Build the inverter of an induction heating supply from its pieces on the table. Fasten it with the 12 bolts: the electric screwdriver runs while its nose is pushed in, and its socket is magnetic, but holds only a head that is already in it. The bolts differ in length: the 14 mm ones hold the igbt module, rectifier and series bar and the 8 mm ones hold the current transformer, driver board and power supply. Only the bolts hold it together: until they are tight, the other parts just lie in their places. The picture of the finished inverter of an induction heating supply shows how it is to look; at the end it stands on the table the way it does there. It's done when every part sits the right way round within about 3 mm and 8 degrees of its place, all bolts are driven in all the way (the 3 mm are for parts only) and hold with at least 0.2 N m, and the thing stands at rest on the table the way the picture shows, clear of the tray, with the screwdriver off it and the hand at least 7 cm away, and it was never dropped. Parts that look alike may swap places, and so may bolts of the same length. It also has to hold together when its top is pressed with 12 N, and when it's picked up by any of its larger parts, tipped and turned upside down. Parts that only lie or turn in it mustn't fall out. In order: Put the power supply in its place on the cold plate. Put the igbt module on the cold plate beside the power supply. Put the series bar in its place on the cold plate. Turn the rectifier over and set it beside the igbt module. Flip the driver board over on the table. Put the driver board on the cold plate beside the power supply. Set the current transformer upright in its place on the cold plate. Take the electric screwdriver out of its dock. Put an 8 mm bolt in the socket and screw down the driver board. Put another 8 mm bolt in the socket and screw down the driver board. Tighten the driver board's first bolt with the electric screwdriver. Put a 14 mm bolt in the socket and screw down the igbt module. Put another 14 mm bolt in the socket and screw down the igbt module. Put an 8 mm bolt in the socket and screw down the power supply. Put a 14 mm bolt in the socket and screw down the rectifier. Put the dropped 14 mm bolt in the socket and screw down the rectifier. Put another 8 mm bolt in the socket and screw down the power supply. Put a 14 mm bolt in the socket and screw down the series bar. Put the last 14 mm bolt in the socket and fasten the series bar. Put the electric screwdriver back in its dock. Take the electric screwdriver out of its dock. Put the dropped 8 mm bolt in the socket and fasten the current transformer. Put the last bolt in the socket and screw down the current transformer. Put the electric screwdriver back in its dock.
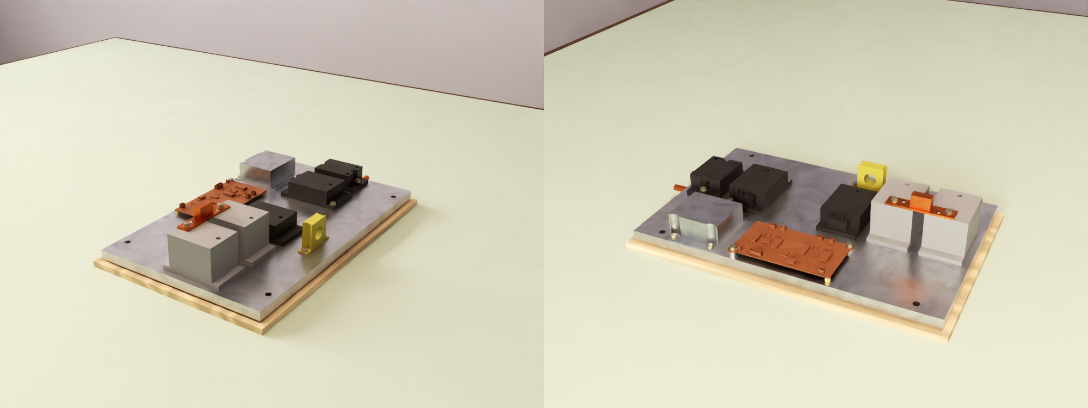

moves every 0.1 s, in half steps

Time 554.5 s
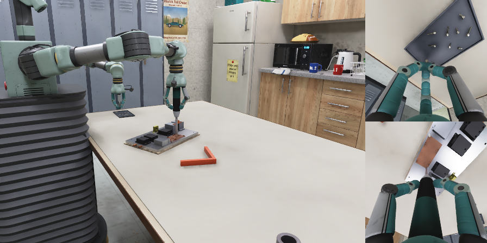C516 R494569550502600502418501558031t500476645i523512645m484512645e462505486 L401598670500600500531500405000t500504645i504499645m495496646e335522681

Rt500497500i501501500m498501500
Rt500498500m498501500
Ri500501500
R498552489t500501500
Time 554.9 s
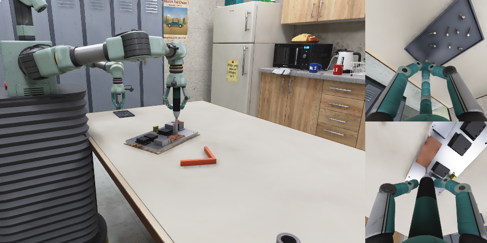C516 R494569550502600502418500558034t500474645i524513645m482513645e462505486 L401598670500600500531500405000t500504645i504499645m495496646e335522681

hold
hold
hold
hold
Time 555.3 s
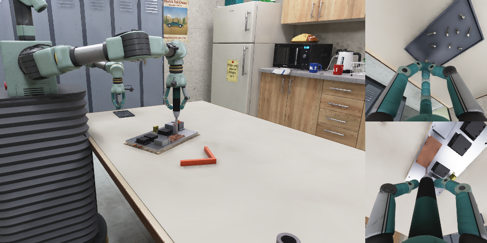C516 R494569550502600503418500558034t500475645i524513645m482513645e462505486 L401598670500600500531500405000t500504645i504499645m495496646e335522681

hold
hold
hold
Rt500499500i501500500m499500500
